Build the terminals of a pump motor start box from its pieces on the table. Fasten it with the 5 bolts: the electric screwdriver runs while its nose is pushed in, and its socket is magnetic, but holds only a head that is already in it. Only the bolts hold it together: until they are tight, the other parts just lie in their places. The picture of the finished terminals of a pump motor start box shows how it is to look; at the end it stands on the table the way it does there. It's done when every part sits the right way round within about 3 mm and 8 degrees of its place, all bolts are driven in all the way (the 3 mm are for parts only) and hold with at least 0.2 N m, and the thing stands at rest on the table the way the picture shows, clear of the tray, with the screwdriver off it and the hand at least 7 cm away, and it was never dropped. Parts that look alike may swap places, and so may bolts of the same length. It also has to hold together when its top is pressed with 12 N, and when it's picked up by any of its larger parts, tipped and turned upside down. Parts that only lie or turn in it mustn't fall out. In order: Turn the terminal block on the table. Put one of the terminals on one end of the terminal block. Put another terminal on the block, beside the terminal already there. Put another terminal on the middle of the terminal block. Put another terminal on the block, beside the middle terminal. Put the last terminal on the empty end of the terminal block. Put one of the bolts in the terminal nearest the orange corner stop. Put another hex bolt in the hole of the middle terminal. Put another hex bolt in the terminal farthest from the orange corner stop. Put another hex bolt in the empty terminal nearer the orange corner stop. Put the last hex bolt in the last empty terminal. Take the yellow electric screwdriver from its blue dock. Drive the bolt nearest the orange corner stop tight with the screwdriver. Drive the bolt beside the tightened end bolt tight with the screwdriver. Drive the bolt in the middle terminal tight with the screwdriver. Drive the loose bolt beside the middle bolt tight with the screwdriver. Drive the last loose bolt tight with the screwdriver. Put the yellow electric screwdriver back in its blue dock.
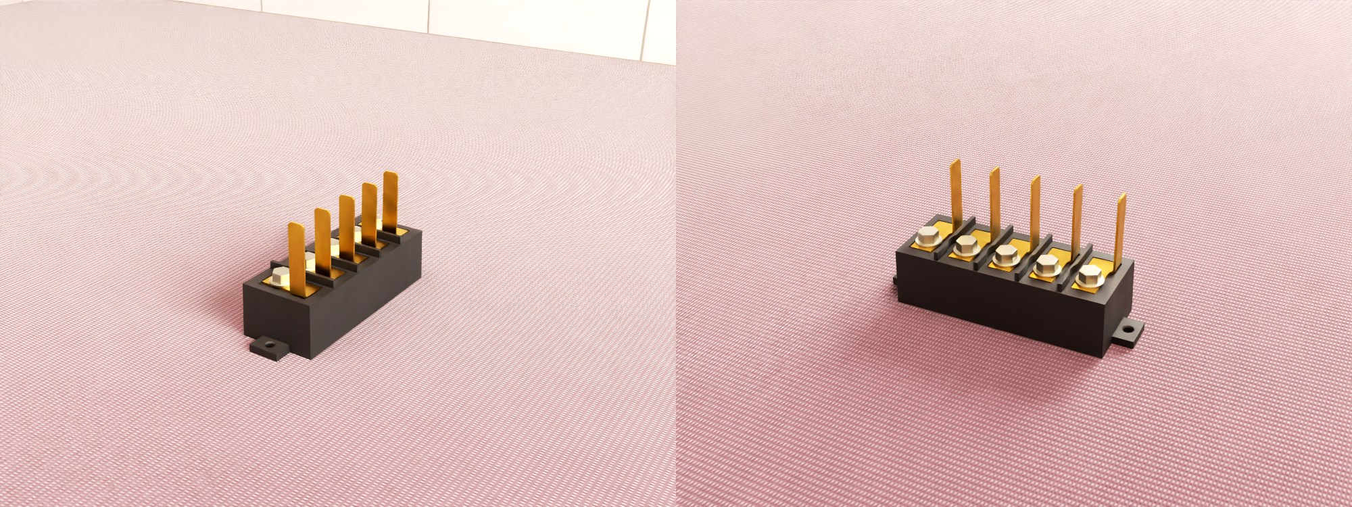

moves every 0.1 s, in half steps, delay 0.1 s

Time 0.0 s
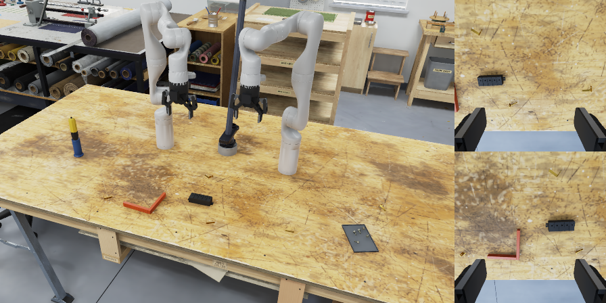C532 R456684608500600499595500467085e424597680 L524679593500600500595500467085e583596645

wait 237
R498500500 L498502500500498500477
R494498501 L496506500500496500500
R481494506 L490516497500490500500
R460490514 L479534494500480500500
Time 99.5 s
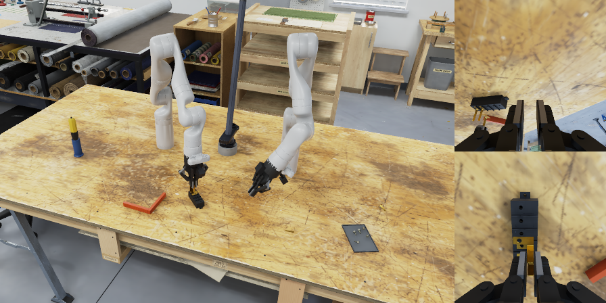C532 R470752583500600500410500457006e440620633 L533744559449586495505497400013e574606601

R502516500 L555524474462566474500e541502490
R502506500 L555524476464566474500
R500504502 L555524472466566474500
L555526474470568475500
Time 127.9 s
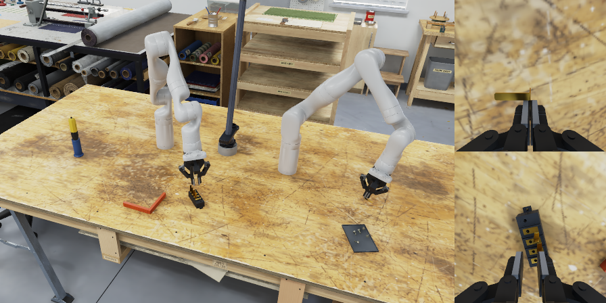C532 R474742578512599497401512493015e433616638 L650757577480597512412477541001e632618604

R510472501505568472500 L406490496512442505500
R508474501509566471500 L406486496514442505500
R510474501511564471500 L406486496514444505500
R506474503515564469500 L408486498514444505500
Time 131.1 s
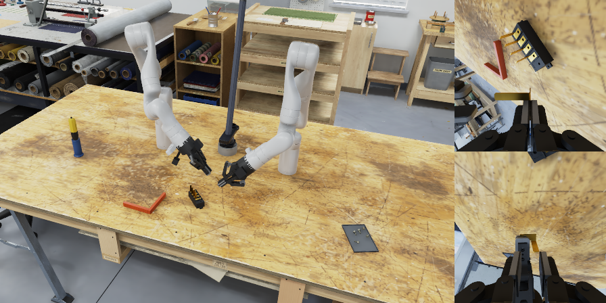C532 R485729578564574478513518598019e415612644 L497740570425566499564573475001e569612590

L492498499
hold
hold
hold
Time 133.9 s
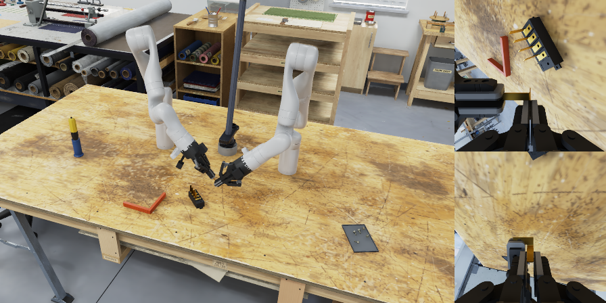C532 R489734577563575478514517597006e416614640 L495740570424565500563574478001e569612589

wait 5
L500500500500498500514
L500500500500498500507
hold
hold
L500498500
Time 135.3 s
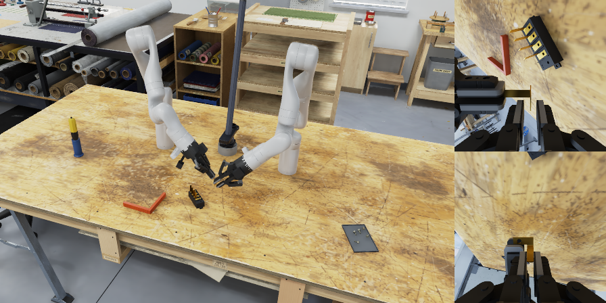C532 R489734577563575478514517598006e416614640 L496738570424565499563574478013e570611591

R496502500493490507500 L542476498496504498500
R492504499486478515500 L553478493490508495500
R490508499477464524500 L566490487483518492500
R484510496472452533500 L577500478473528487500
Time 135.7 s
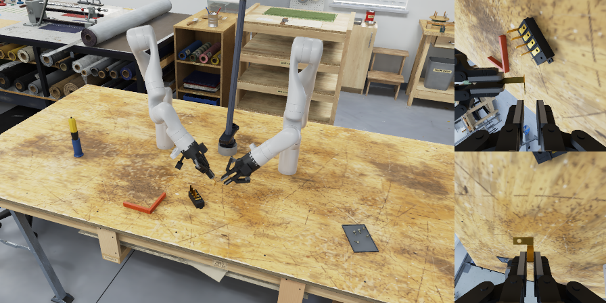C532 R488735576560578479501525597006e419613641 L506734569425566499564571471013e576607598

R484510498470442537500 L589514473465536484500
R482510496472438539500 L593520471460542482503
R480512496474434538500 L596524468460546480500
R482512496476432536500 L596524466460548478500
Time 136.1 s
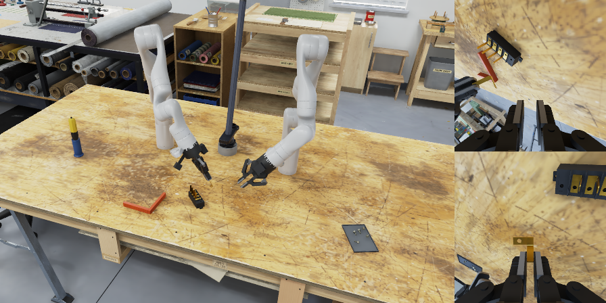C532 R484737576546588485453538580006e427613641 L525736564433574499559552438016e581606599

R480514496480432536500 L600524470462548478495
R482514498482430534500 L602524470464550480500
R480512496487428533500 L602526468466552480500
R482514496489428533500 L600526470468552479500e528510485
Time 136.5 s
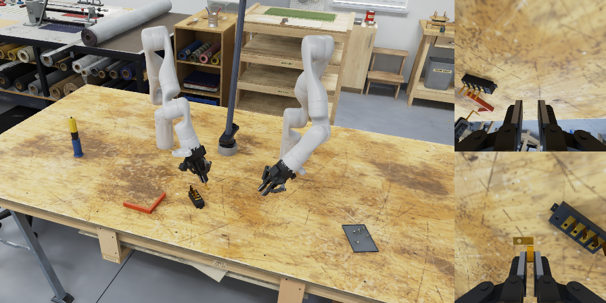C532 R480739575529595490413530538006e433615639 L546741557444583499536524410010e586607597

R484514496493428531500 L598524470470554479500
R482514498497428530500 L598524470472554479500
R482514496499430526500 L600526468474556479500
R486520499502438522500 L602524466474556479500
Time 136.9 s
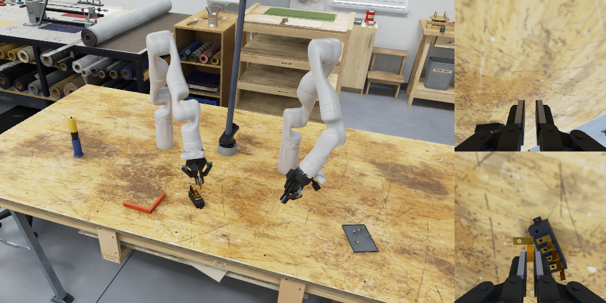C532 R476742574511599496401510486006e438619634 L567746551456590500500500400011e592610594

R488528499502456516500 L600524466476558479500
R494536501503472510500 L600524470478558480500
R498540502 L598522470482558480500
R498540502500496502500 L600522468484558478500
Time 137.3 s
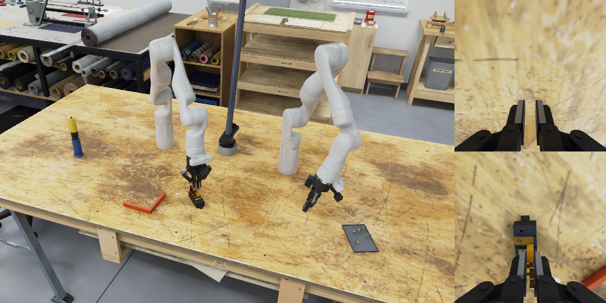C532 R474748574501600500409501458006e441624629 L588751544469595500458486410011e598613590

R498532500 L596524468484560478500
R500522502 L596526468486560480500
R500512500 L596524468490560481500
L596522470492558479500
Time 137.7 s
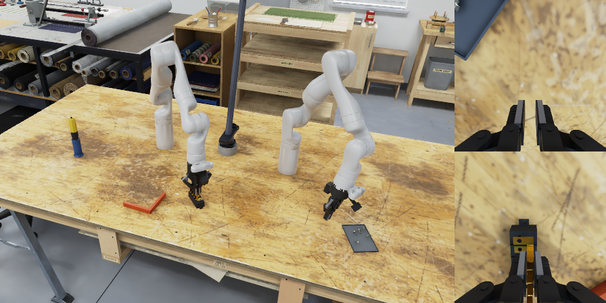C532 R474754574500600500410500457006e442625627 L609756537483599500422487439011e605618584

R500502500 L594520469494558481500
L587520471496554481500
L569516479497542486500
L546512487499530490500
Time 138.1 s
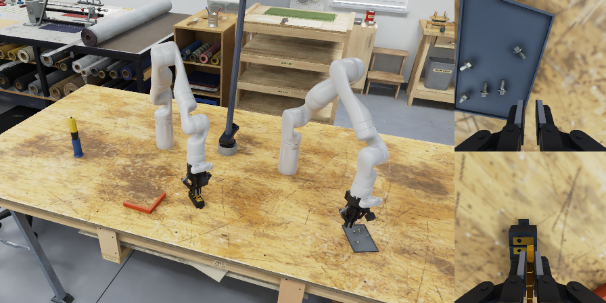C532 R474755574500600500410500457006e442626627 L628760531496600500403497476011e611623580

L525506493499516494500
L508504497498506496500
hold
hold
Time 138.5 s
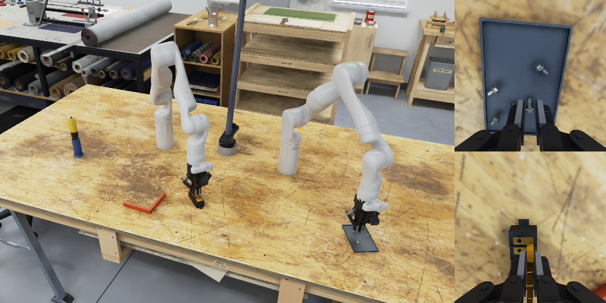C532 R474755574500600500410500457006e441626627 L633762530500600500401500487011e611624580

L500498500500500500500
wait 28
L500500500500500500505
hold
hold
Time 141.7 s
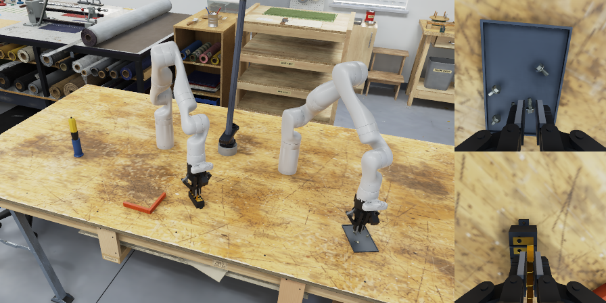C532 R474755574500600500410500457006e441626627 L633761530500600500401500487011e611624580

hold
hold
L500504502500498498500
L499508506503494492500
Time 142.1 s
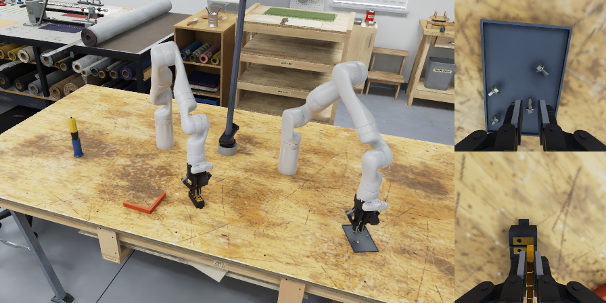C532 R474755574500600500410500457006e441626627 L633761530500600500401500487016e611624579

L499514510503492488500
L497520512502490484500
L501522510501490488500
L496522504501496494500
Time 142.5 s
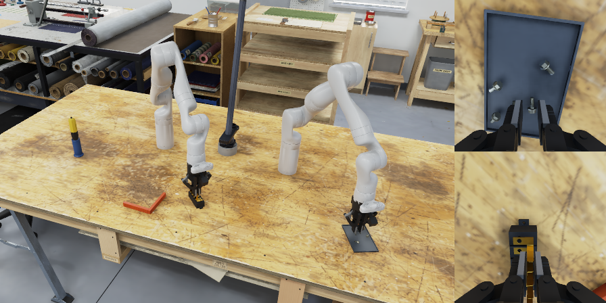C532 R474755574500600500410500457006e442626627 L632765532509600502402509480016e604625576

L502514502
L496510502
hold
hold
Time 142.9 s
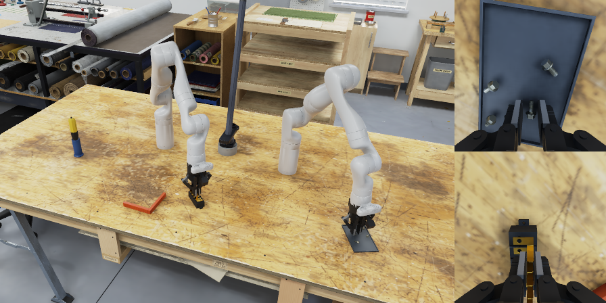C532 R474755574500600500410500457006e441626627 L632768532510599502403510479016e603626574

L500500498500500500493
hold
hold
hold
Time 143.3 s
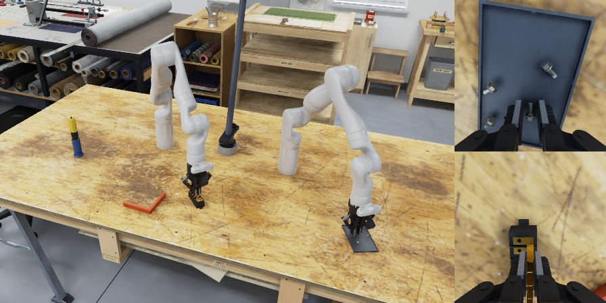C532 R474755574500600500410500457006e441626627 L632768532510599502403510479011e603626574

hold
L500498500500500500497
hold
L496498500
L494498499
L494500499
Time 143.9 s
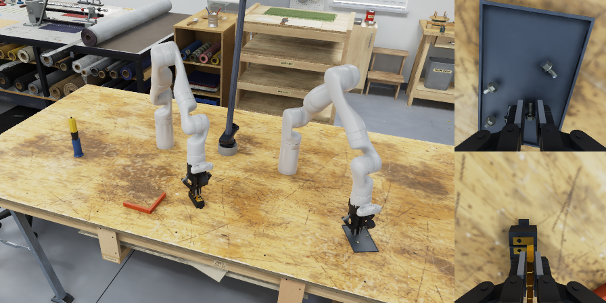C532 R474755574500600500410500457006e441626627 L632767532510599502403510479011e603626574

L496502500
L498504500
L500502500500500500504
hold
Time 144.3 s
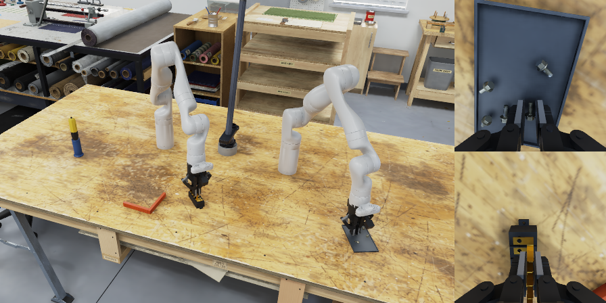C532 R474755574500600500410500457006e441626627 L631768532510599502403510479011e603626574

L500500500
hold
hold
L500498500
L500492500
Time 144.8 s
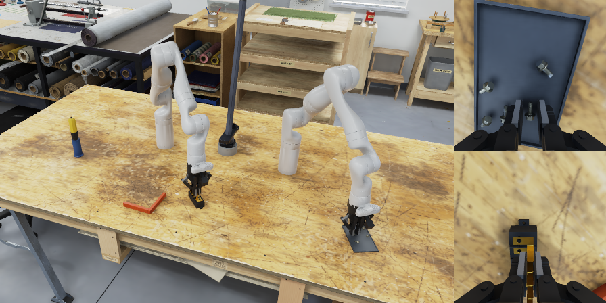C532 R474755574500600500410500457006e441626627 L631768532510599502403511479015e603626574

L500486498500500504500
L501480494499500508500
L503482492499500512500
L503486488497500514500
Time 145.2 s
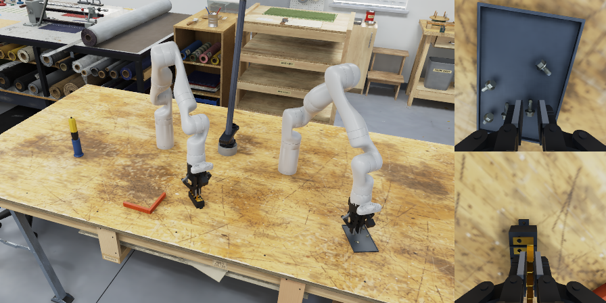C532 R474755574500600500410500457006e441626627 L631765531507600502402507479015e606625577

L503494492497500512500
hold
hold
L502500500500500500496
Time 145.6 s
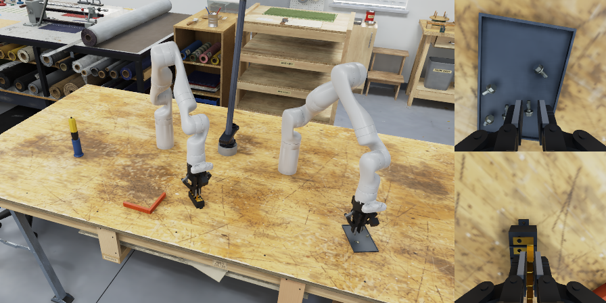C532 R474755574500600500410500457006e441626627 L631763530500600500402500480015e610625578

hold
hold
hold
hold
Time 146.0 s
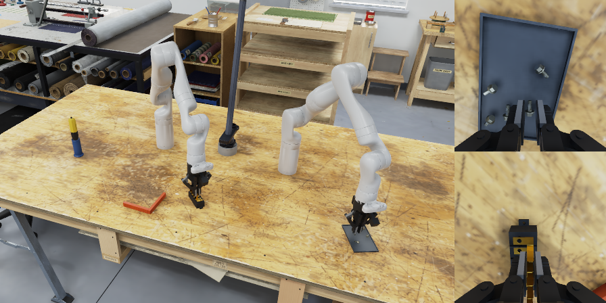C532 R474755574500600500410500457006e442626627 L632763530500600500402500480011e610625578

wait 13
R502500500502500502500 L500502500
R502502498501500506500 L500508500500502500500
R502506498503500510500 L500516500
R502508500501500510500 L500518502500502500500
R502506500501500506500 L500516502500502500500
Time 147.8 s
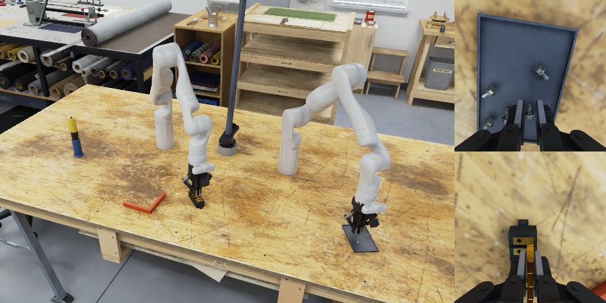C532 R474756574496600501410496457006e446627626 L632765530500600500402500480011e611626577

R502506500 L500512500
R500504498 L500508498
R502502498 L500504498
R504502498 L500502500
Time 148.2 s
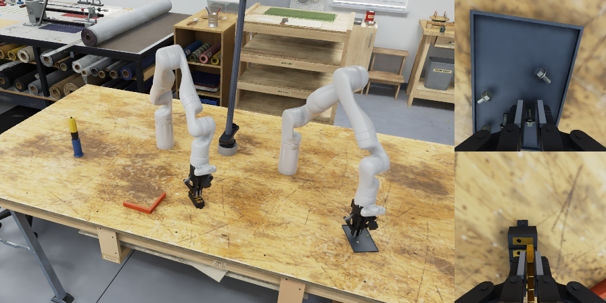C532 R475756574494600502410495457006e446628626 L632768530500600500402500481011e612627576

R502502500498500498500
R502504500499500494500
R498504500499500492500
R498504500499500492500
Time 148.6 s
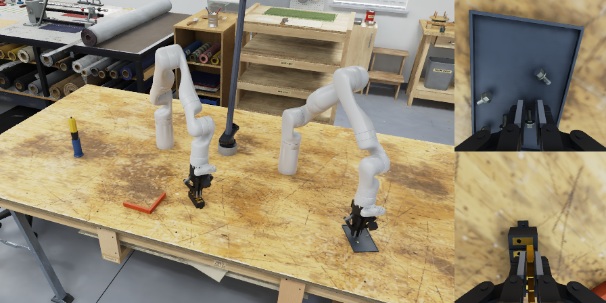C532 R475756574496600501409497458006e444628626 L632768530500600500402500481011e612627576

R500502502499500494500
hold
hold
L500500500500500500489
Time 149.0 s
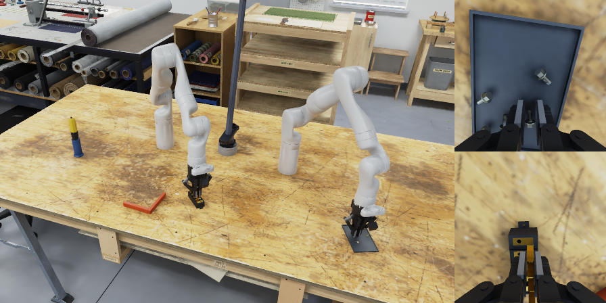C532 R474756574499600500409500458006e442627626 L632768530500600500402500481011e612627576

hold
hold
hold
hold
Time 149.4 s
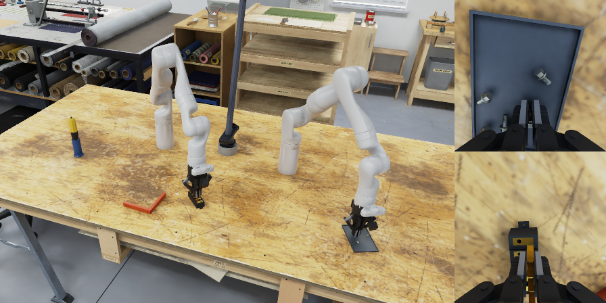C532 R474756574499600500409500458006e443627626 L632768530500600500402500481004e612627576

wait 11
R500502500500500498514
R500502500500500498508
hold
hold
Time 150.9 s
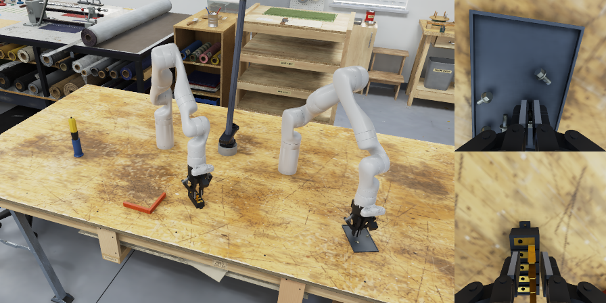C532 R474757574500600500409500458014e442627626 L632768530500600500402500481004e612627576

hold
hold
R500498500 L500498500
R500496500 L500496500
R500492500 L500488498
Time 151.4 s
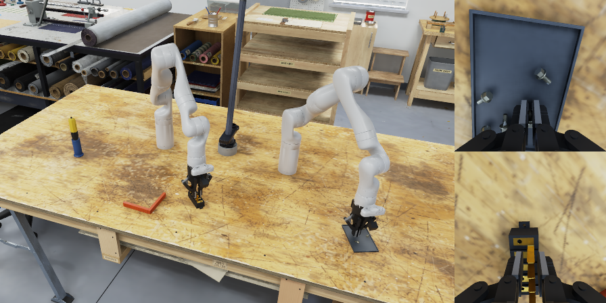C532 R474756574500600500409500458015e442627626 L632768530500600500402500481004e611627576

R500484500 L498476498
R500474500 L490466501500498502500
R500466500 L473462507502494504500
R500464502500508500500 L452466515503490506500
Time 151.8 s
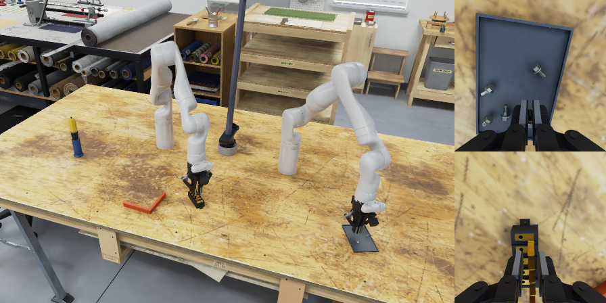C532 R474752574500600500409500458015e441624628 L629761531499600500402499479004e610623580

R502464500498520496500 L429470521505486509500
R504466500499536490500 L415480529507482513500
R504472502499554486500 L406486531507480513500
R504474502500568482500 L404486530507478513500
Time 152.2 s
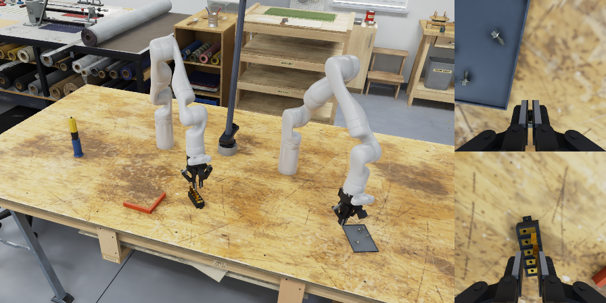C532 R475745574506600498402506482015e439620633 L613756536491600503406493467004e603618583

R508476503502574478500 L401484528507478513500
R506476503504576478500 L403484526507478515500e480484516
R506478503506576477500 L401486528509480515500
R508474501509574475500 L400486530511480513500
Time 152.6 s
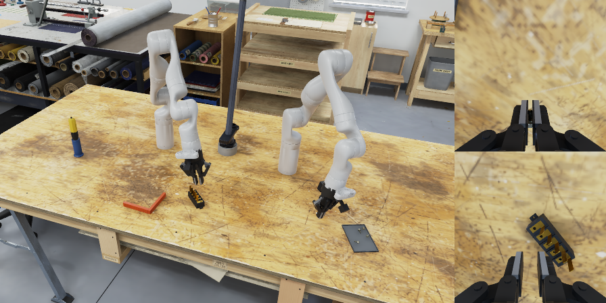C532 R477739575520598493409521537015e436615639 L592753542481598506413486452004e597615587

R504474500513574475500 L400486530511480513500
R508474503515572473500 L403486526511478513500
R506474503517572472500 L401488528511478513500
R504476502521572472500 L399488528511480511500
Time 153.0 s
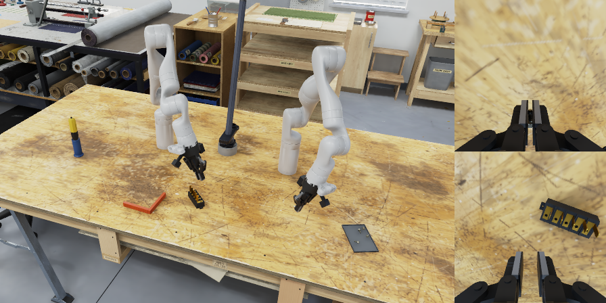C532 R478734575534593489447529580015e432611644 L570750548471595510424483438004e591612589

R508474503523570470500 L402486530511480511500
R506474505525568470500 L404482530511480511500
R506474505527568471500 L402484532513480511500
R508480503527562471500 L400484532513480511500
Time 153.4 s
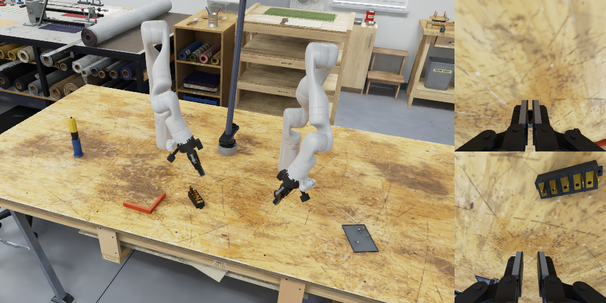C532 R479728576547587484500518598015e429609648 L549747555462592513435484425004e585611591

R510490501525552474500 L398484530513482511500
R516502500520538480500 L399484528513482511500
R522516498511522487500 L398486532515482512500
R521530496507510493500 L400488534515480512500
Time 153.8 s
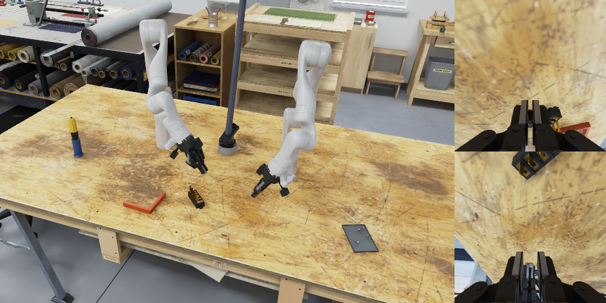C532 R482729576554582481531501595015e428609647 L527744561453587517447488416004e579610592

R521528494502504496500 L400486532515480512500e484504494
R515522493 L402486530515482512500
R513510495 L405484528517484512500
L411486525515484510500
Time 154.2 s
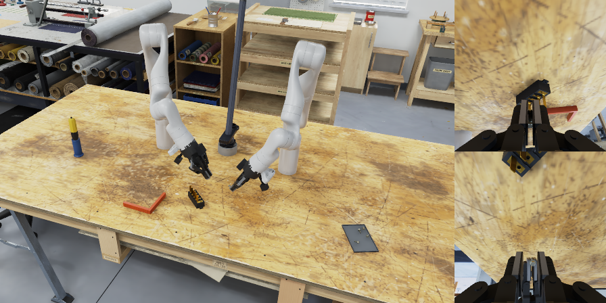C532 R485733575555581481533500594015e429612643 L506741568445581520460495409004e574611590

L425490520513486507500
R500500500 L444492516509490507500
L469496507
L488498501502498502500
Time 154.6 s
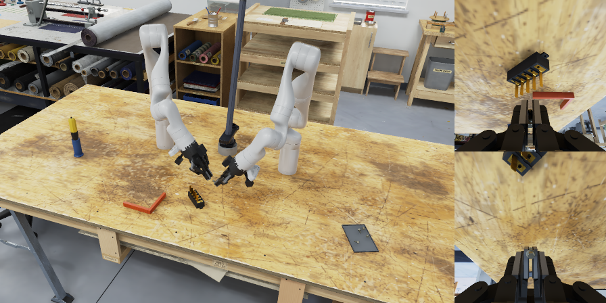C532 R486733575555581481533500594015e429612643 L494739572440577521467500406004e570612589

hold
hold
hold
hold
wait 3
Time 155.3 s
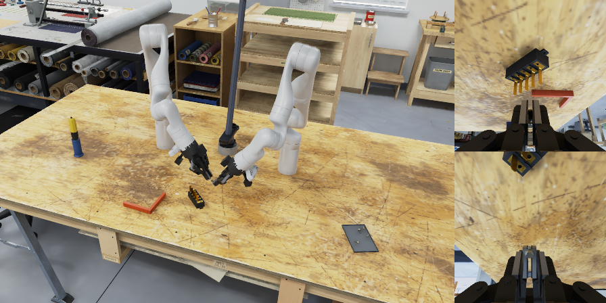C532 R486733575555581481533500594015e429612643 L494739572440577521467500406004e570613589

hold
R502504500
R502508498
R504512498500500498500
R506512497
R504510498
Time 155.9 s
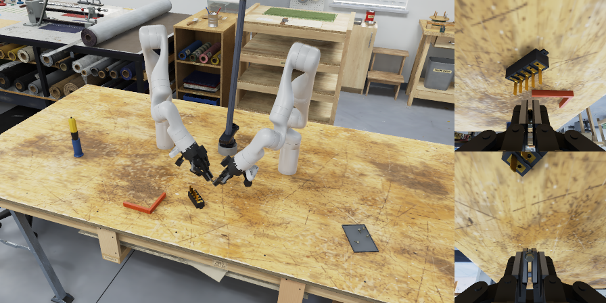C532 R486735574556581481533500594015e429613641 L494739572440577521467500406004e570613589

R502506498
hold
hold
R500498500500500500495
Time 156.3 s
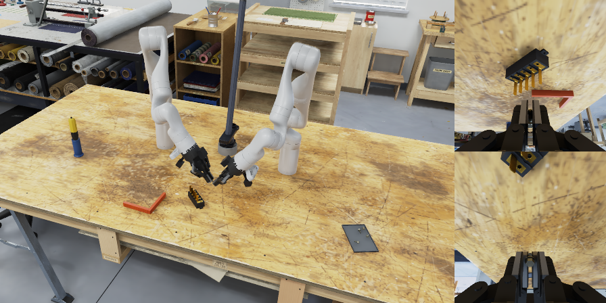C532 R487736574556581481533500594015e429613640 L494739572440577521467500406004e570613589

hold
hold
hold
hold
